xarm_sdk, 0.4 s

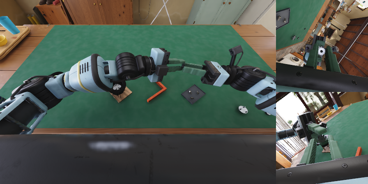R 476 -186 201, 26 97 1, 91 -24 -34, 29. L 485 -162 205, 23 -96 -17, 33 -9 94, 17. Head 0 59. Camera 199 0 479, 51 0 -86, 0 -100 0
right.set_servo_cartesian([475.5, -186.1, 200.6, -89.0, -69.9, -15.8])
right.set_gripper_position(223)
left.set_servo_cartesian([484.7, -162.1, 205.4, 100.3, 17.1, 16.5])
left.set_gripper_position(134)
head.move(0.0, 59.3)

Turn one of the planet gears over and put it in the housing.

right.set_servo_cartesian([474.9, -185.4, 200.3, -89.0, -69.9, -15.7])
right.set_gripper_position(184)
left.set_servo_cartesian([484.8, -162.1, 205.4, 100.2, 17.1, 16.5])
left.set_gripper_position(98)
